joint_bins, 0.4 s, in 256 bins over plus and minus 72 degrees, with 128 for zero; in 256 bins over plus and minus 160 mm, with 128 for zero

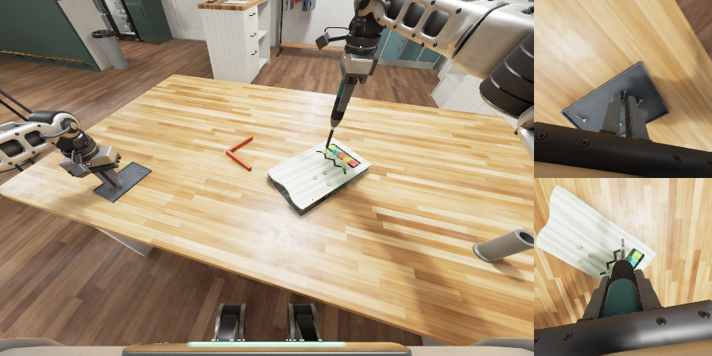R joints 98 21 -91 46 -86 97 -55, 599 -205 224, 0 0 -100, 99 -17 0, 34. L joints 64 62 -75 68 -98 78 -158, 473 475 28, -1 -1 -100, -30 95 0, 9. Torso joints 366. Base. Head 0 50. Camera 117 0 475, 64 0 -77, 0 -100 0

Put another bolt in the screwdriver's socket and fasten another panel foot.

128 128 128 128 128 128 128 1 126 126 128 126 128 125 127 22 128 128 128 128 128 128
